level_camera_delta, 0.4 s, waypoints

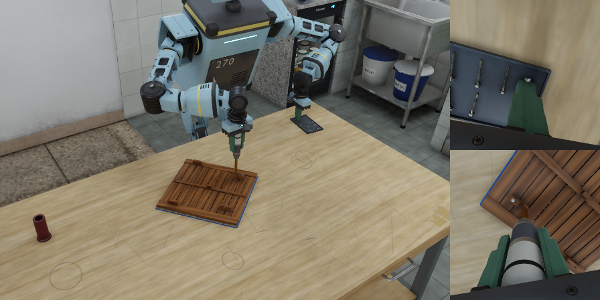R 69 974 1424, 1 100 -1, -82 0 -57, 31. L 388 1128 1914, 0 100 0, -50 0 86, 0. Base. Camera 1143, 1 57 82, 100 -3 0

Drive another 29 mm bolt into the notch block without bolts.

R500506500500500500470 L500501500 B500500500
